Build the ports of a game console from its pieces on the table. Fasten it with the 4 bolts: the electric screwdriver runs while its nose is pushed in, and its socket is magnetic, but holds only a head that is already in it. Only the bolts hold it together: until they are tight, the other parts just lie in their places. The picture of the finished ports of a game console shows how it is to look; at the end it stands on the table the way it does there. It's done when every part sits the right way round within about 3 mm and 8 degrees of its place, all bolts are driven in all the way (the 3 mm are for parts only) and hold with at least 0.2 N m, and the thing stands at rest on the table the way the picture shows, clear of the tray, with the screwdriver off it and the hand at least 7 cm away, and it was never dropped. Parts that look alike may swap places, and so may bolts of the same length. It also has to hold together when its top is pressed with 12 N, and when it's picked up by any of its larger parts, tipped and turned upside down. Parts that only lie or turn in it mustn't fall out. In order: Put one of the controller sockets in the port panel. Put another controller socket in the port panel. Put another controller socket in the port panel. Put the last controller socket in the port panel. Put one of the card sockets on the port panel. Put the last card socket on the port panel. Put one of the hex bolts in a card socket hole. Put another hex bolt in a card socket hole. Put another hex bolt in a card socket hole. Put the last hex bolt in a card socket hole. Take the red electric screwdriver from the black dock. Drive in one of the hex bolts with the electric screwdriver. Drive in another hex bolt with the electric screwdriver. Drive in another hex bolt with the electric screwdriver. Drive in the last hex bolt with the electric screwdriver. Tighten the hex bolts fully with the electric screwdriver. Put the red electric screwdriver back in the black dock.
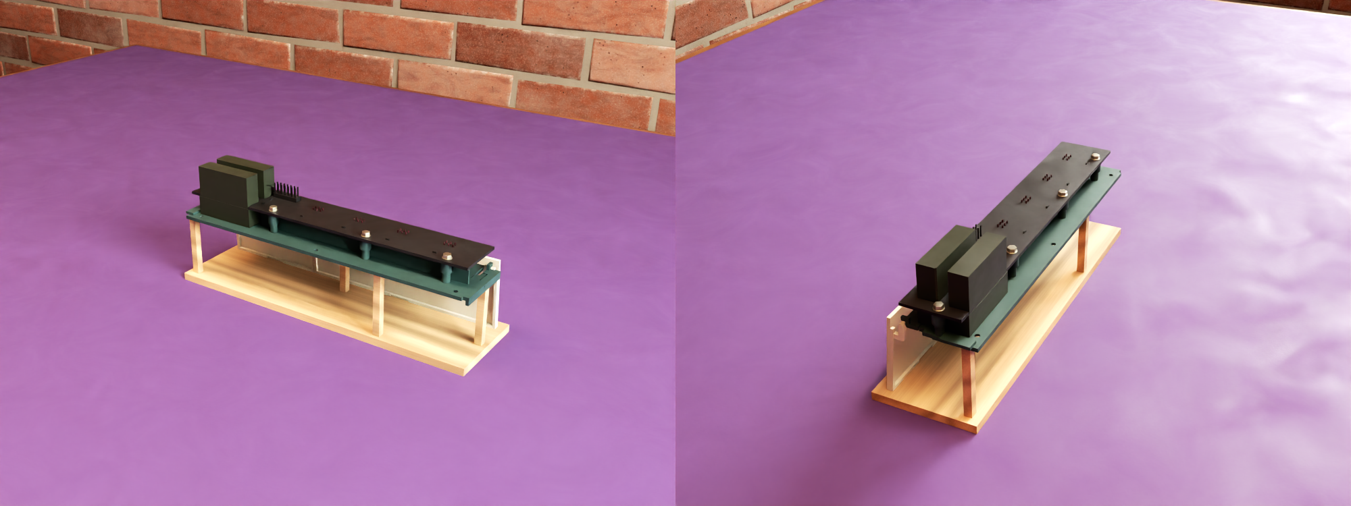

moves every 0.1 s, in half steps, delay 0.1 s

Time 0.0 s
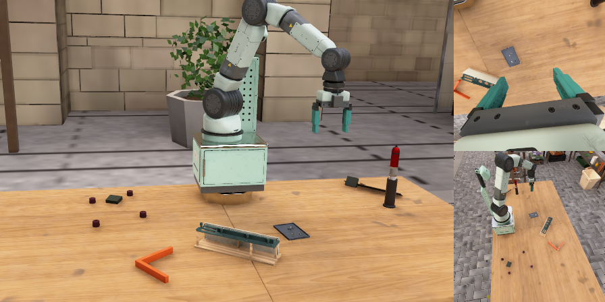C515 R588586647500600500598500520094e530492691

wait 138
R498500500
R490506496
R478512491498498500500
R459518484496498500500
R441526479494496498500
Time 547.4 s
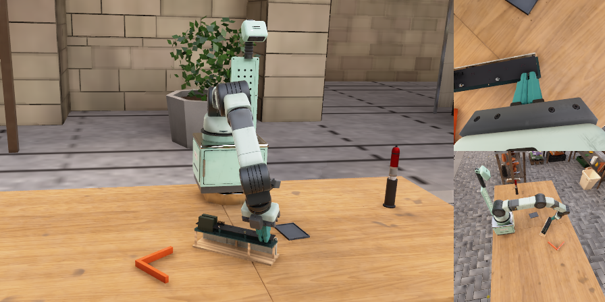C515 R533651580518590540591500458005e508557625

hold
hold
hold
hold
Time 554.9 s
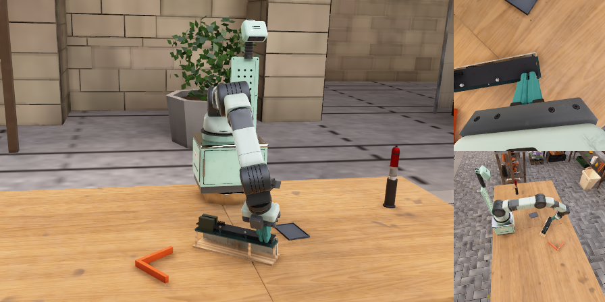C515 R534651579518590540591500458005e508558625

hold
hold
hold
hold
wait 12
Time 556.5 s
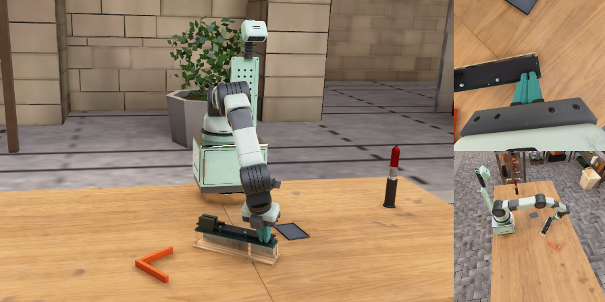C515 R534651579518590540591500458005e508558625

hold
hold
hold
hold
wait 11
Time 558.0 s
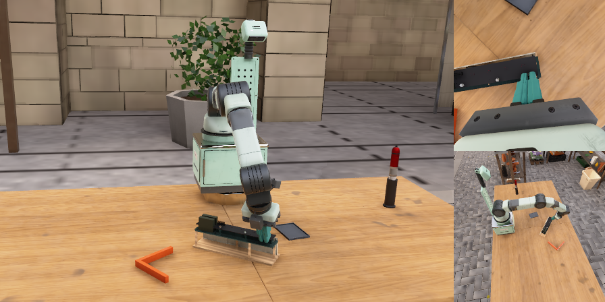C515 R534651579518590540591500458005e508558625

hold
hold
hold
hold
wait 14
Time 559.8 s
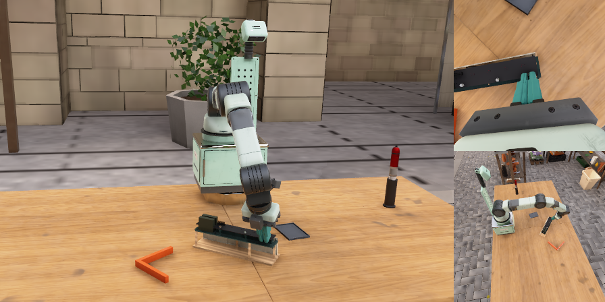C515 R534651579518590540591500458005e508558625

hold
hold
hold
hold
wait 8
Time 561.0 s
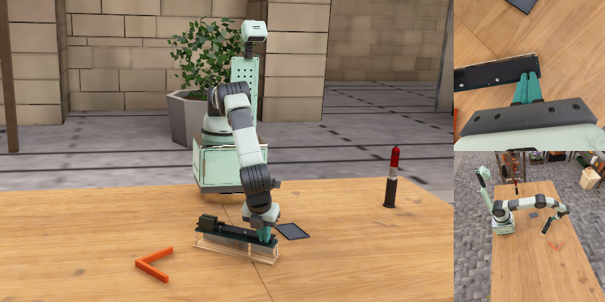C515 R534651579518590540591500458005e508558625

hold
hold
hold
hold
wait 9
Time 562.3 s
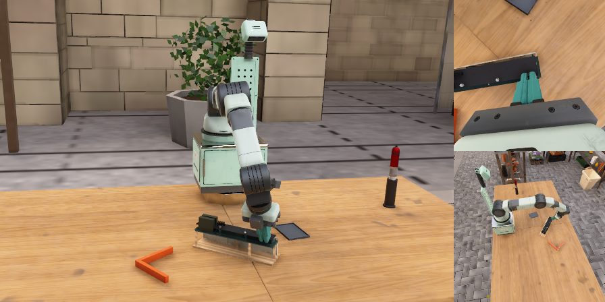C515 R534651579518590540591500458005e508558625

hold
hold
hold
hold
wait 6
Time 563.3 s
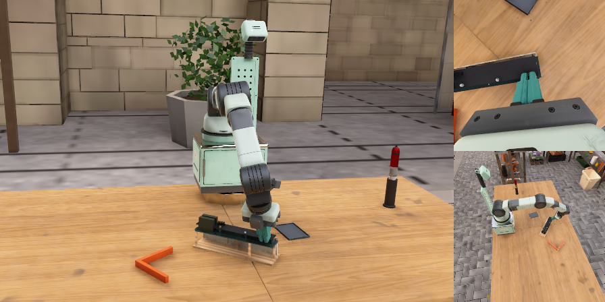C515 R534651579518590540591500458005e508558625

hold
hold
R500502500500500500514
R500502500500500500505
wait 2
R500498500
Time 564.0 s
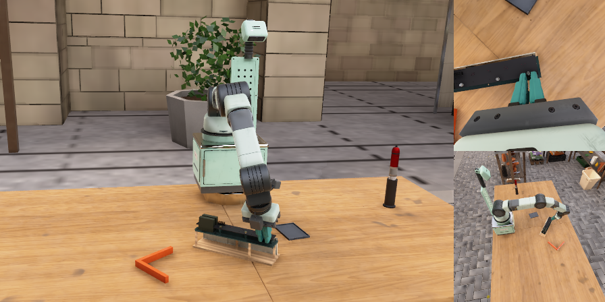C515 R533651579518590540591500458009e508558625

R500496500
R498492498
R498488496
R498484492
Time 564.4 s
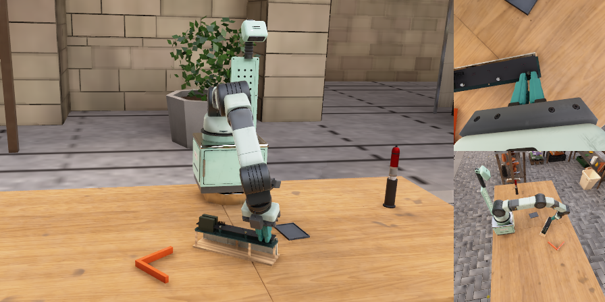C515 R533651579518590540591500458009e508557625

R497480488
R493478484
R491478482
R493482486
